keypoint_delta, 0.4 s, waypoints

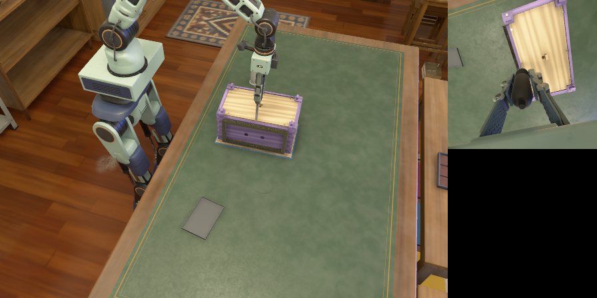R 120 946 1040, -2 100 0, 29 0 96, 30. Base. Camera 2000, 0 77 64, 100 1 0

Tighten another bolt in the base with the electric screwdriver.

R482480506509499528492499471 B500500500
